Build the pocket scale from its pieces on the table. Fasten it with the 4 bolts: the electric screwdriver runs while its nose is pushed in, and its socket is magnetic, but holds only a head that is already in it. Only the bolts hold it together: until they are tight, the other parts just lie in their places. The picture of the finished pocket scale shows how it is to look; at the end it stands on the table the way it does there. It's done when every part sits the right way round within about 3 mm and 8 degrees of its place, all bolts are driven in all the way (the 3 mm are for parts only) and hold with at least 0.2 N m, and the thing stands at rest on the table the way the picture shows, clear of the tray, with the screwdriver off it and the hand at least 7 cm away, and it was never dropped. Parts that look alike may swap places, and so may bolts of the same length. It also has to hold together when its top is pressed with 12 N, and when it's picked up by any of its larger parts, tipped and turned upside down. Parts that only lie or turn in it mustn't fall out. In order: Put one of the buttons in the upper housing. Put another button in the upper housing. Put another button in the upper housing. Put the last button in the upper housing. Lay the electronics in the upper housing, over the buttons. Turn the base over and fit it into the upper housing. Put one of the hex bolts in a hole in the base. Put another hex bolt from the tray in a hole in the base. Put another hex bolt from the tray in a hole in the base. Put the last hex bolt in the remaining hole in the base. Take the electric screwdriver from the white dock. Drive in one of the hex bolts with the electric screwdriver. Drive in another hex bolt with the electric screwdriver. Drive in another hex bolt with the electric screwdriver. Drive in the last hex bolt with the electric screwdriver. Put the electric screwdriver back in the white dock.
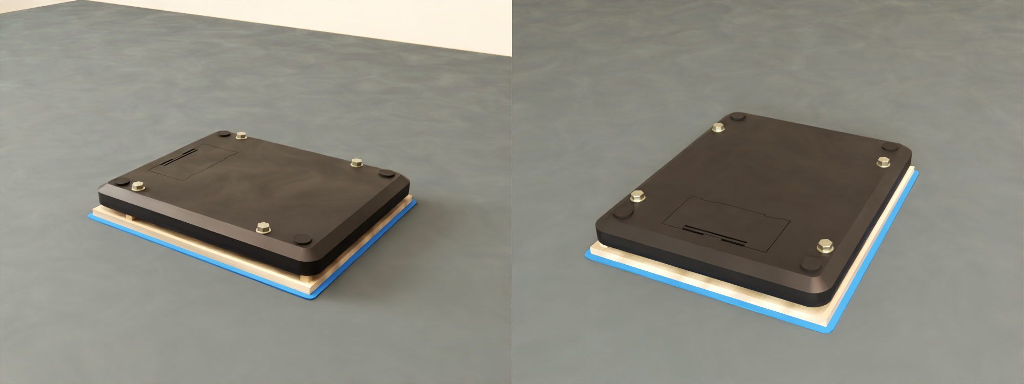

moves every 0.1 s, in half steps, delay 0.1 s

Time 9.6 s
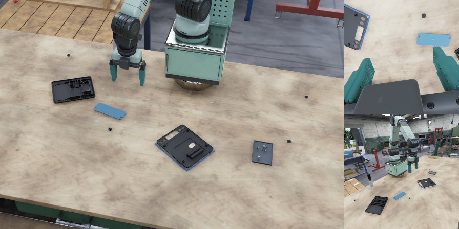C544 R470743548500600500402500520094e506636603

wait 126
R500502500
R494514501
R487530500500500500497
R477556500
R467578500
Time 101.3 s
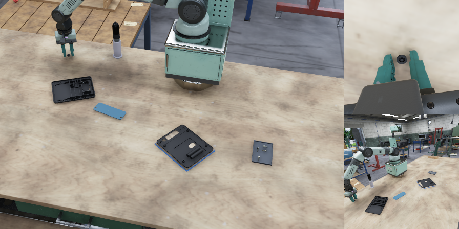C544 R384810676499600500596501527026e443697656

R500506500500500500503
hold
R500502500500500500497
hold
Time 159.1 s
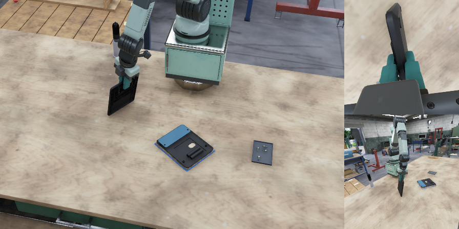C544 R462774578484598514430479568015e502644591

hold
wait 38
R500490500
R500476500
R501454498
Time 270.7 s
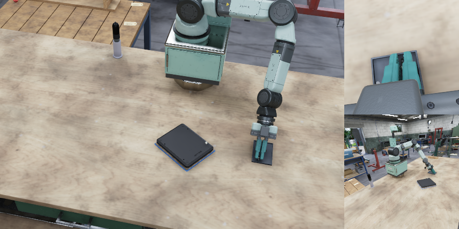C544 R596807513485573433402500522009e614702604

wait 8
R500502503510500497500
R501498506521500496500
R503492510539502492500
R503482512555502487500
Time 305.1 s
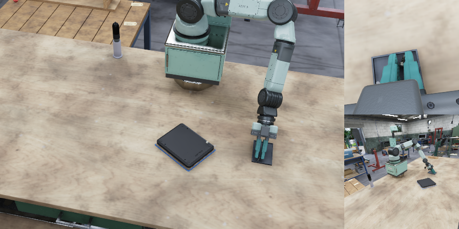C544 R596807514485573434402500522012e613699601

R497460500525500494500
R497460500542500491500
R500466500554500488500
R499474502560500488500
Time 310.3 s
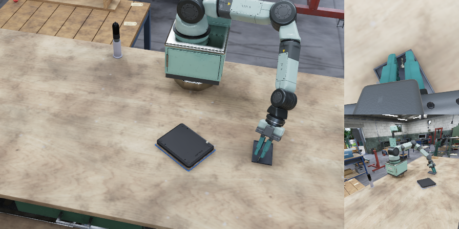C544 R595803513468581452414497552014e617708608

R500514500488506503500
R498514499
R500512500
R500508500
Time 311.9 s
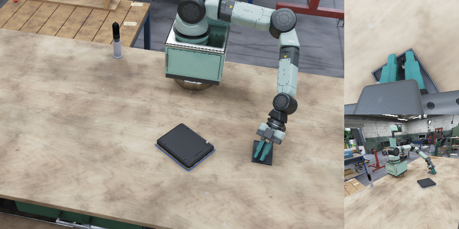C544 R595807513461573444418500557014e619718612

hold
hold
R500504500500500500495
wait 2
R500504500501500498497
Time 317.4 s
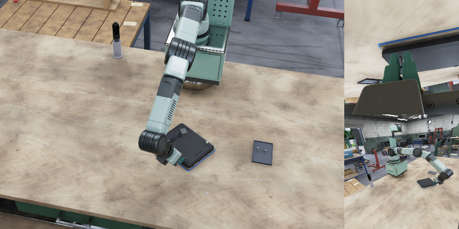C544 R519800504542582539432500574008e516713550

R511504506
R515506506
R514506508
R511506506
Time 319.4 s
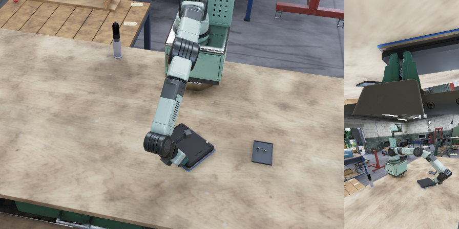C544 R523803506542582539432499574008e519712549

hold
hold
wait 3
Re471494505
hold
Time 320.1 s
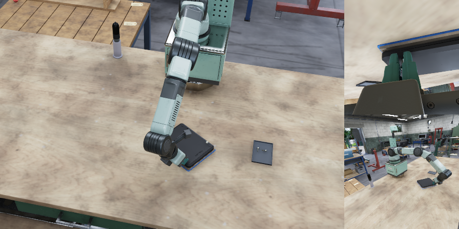C544 R523804506542582539432499574008e519712549

R500500500
hold
hold
hold
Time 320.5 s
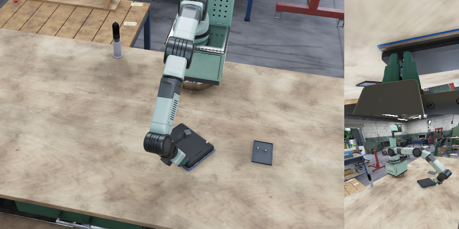C544 R523804506542582539432500574008e515711550

hold
Re525506497
hold
R500502500
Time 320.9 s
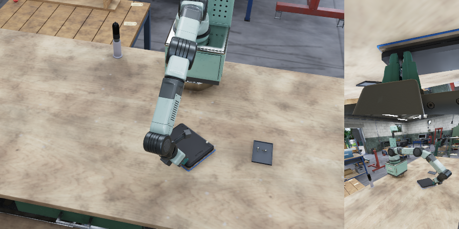C544 R523804506542582539432500574008e517712550

R499506502
hold
R500502500500500500506
R500500500
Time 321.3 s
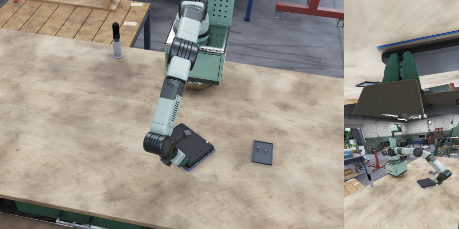C544 R523804506542582539432500574008e518712549

hold
hold
hold
hold
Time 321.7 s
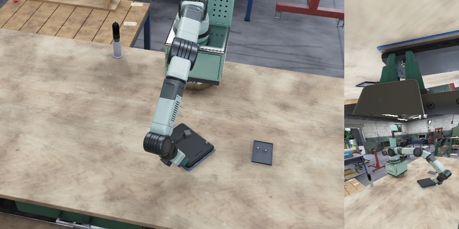C544 R523804506542582539432500574014e518712549

hold
hold
hold
hold
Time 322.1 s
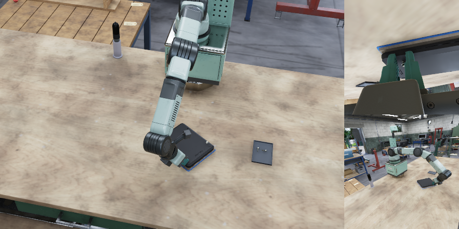C544 R523804506542582539432500574014e518712549

hold
hold
hold
hold
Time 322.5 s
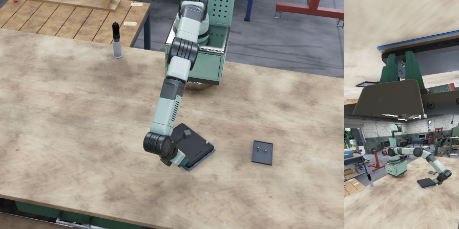C544 R523804506542582539432500574014e518712549

hold
hold
hold
hold
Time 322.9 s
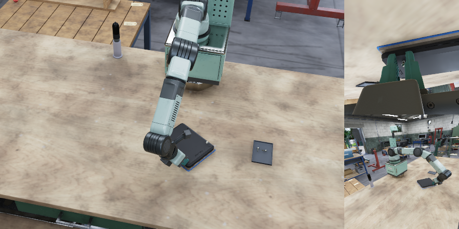C544 R523804506542582539432500574014e518712549

hold
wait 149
R500496500
R500486500
R503474500498496499508
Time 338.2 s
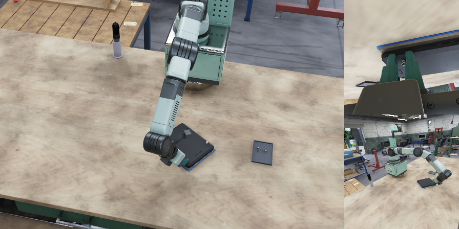C544 R523804506542582539432500574014e518712549

R512466504488486496500
R524466508478472493500
R538476513467456490500
R545492517461446488500
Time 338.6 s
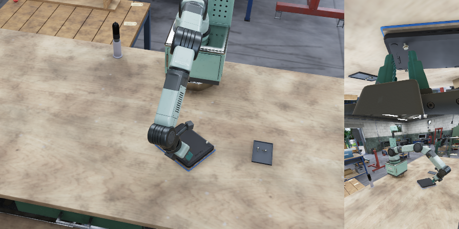C544 R526797507540585535422510562022e521702550

R546496515461442488500
R545496514460440490500
R545496514460440493500
R546498515462438494500
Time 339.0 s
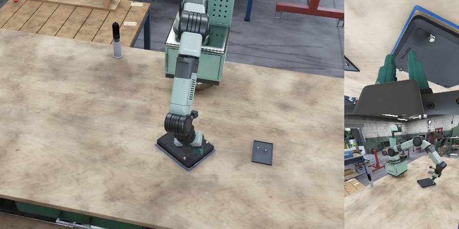C544 R536796511534591525406530518022e526687553

R551498516464436495500
R551498516464436498500
R551498516464436501500
R550498517466436502500
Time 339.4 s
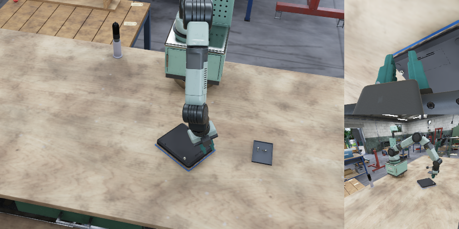C544 R547796514527595514411530465022e529677557

R550496517469434504500
R549496515471434505500
R549496515470432507500
R546496515471434508500
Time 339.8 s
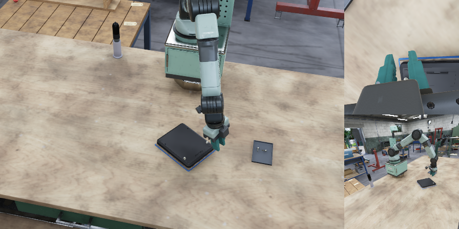C544 R558795517520598502439514422022e533671560

R548496516474434511500
R548498516475432513500
R546498515475432516500
R546496512477436517500
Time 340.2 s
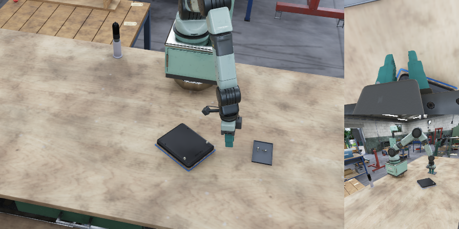C544 R568795521513599491484493402022e542667563

R549494515478434519500
R545496517480434520500
R547494518480434523500
R545494517481436525500
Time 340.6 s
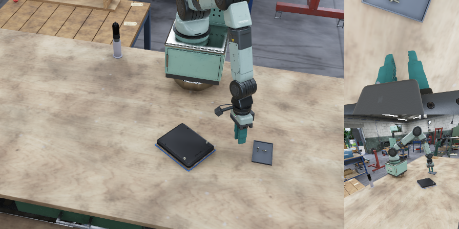C544 R577794524507598481528480406022e557664569

R547494518482434527500
R548496516484436528500
R549498515484436531500
R548498513486438532500
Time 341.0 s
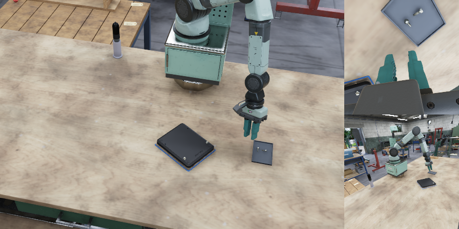C544 R587793528501595470572479434022e576663580

R546500512487440533500
R543508513490446533500
R527518508494466521500
R512524504497484510500
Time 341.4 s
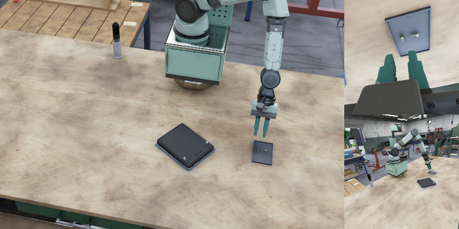C544 R597793531494591460596495474022e594668593

R503516500
hold
hold
hold
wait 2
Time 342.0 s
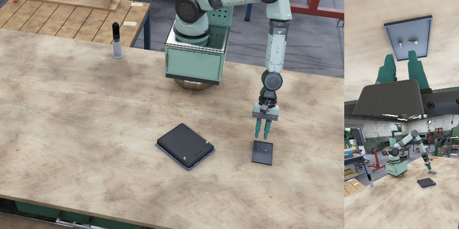C544 R598796531492591458598499481022e598672595

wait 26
R498504499496500499495
R496514492486502502500
R495524486478502506500
R495526481470502507495
R494526478467504507500
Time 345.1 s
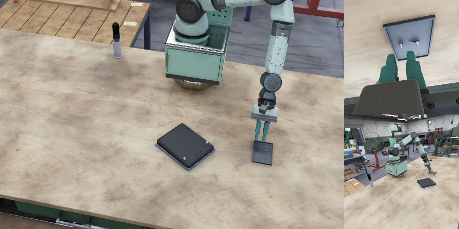C544 R598799530491588453598499480017e607680602

R496522479470504507500
R499520484479502504500
R500520493489500502500
R500516497
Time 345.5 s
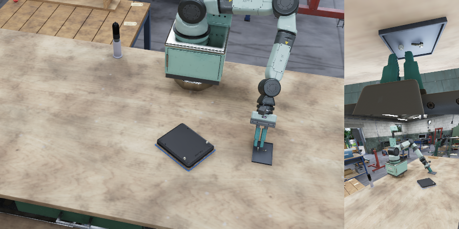C544 R597804526485576436597500478012e619702619

R498508499
R500504497
hold
hold
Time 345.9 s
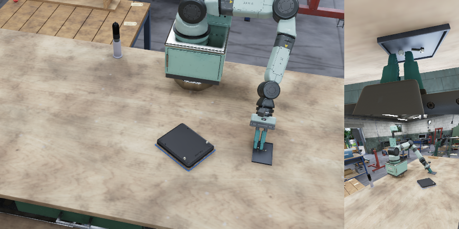C544 R597807525485573434597499477012e620706620

R498502499
R498504499
hold
R498506499
R498508499
R498510499
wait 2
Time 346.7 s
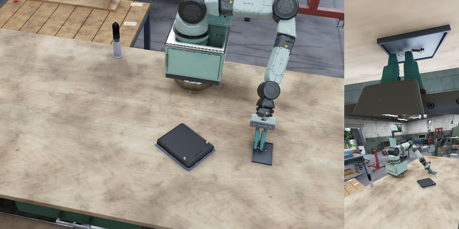C544 R597807525485573434597499478012e620707620

hold
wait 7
R497504500500500500496
hold
hold
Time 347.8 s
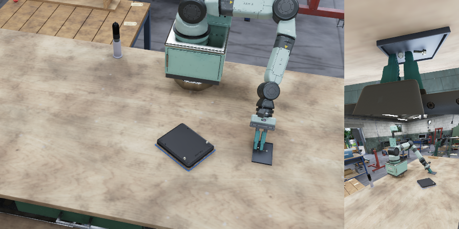C544 R597807525486573434597499478012e620707620

hold
hold
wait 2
R500506500500500500497
hold
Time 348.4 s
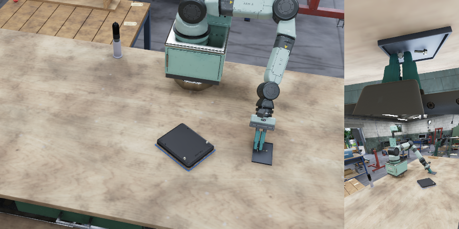C544 R596807525485573434597499478009e620707620

hold
hold
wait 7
R500502500506500499500
R500494503515500496500
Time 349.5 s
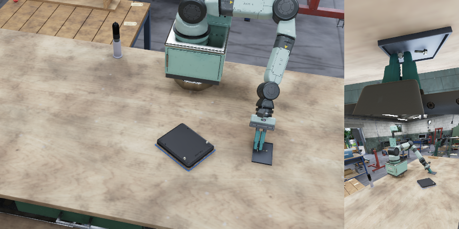C544 R596807525485573434597499478008e621708620

R499484504525500494500
R491476506532502491500
R484474505537502488500
R481472505537502488500
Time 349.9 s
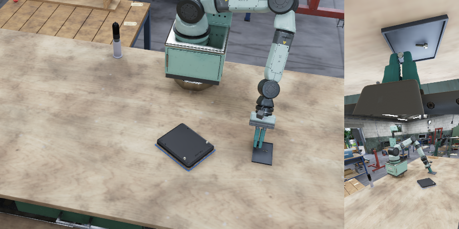C544 R595804526489585449597499477008e612690605

R457472500532506484500
R426480499529510479500
R407490500527512478500
R408492498526512479500
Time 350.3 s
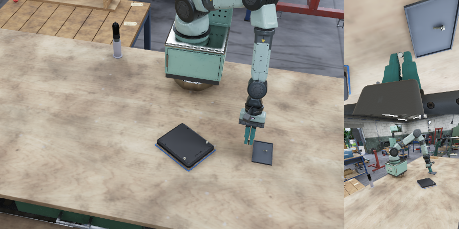C544 R584799526498595469595492471008e583670580

R413492499523512483500
R414492500523514483500
R415494503525514484500e313510466
R405492503526514482500
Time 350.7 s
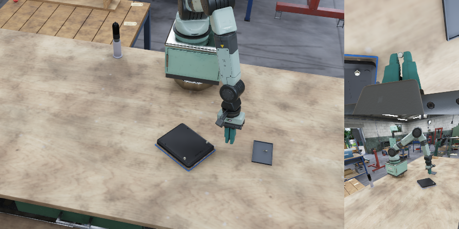C544 R568798526507598483591487462008e544666564

R400492502529514482500
R396490499532516481500
R398488498532516481500
R400490499530516483500
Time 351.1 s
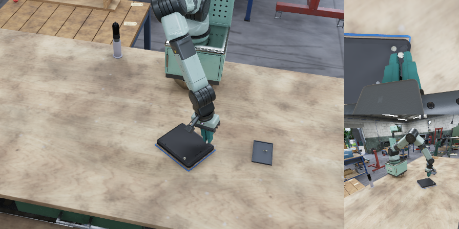C544 R544795525520598504584485448008e505673563

R397494500531516486500e410550522
R397496500532514487500
R402494501532514487500
R406494501531514489500
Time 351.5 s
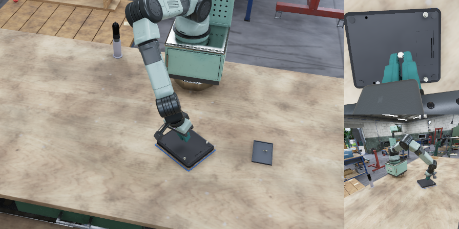C544 R525794525530593521577489437008e484684568

R410496502530512490500
R433512502523508493500
R453530502515506496500
R476538502508502499500
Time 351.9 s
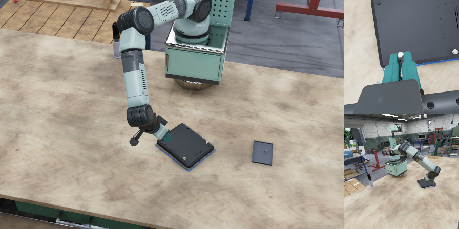C544 R507793525540584536570497429008e477695569

R493534500503500500500
R501520498
hold
hold
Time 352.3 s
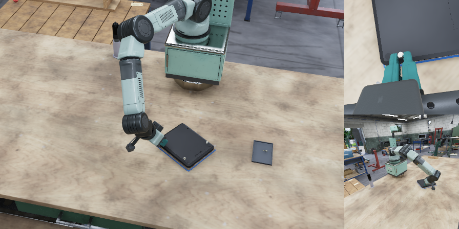C544 R503800526541582539570499428008e477703567

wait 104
R501502498
R503506500
R502508501
R500508500
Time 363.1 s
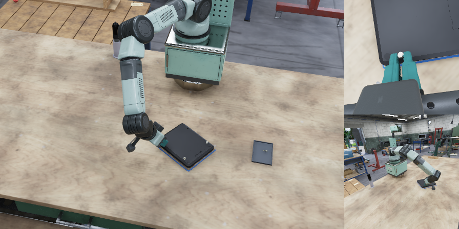C544 R504801525541582539570499428008e477703567

hold
R500504500
R500504500
R500504500
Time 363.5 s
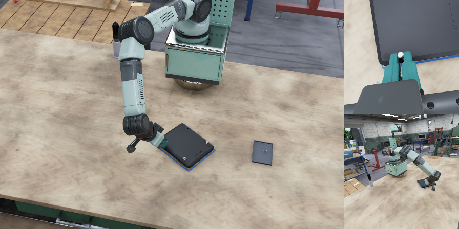C544 R504802525541582539570499428008e477704567

R500504500
hold
hold
R498500499
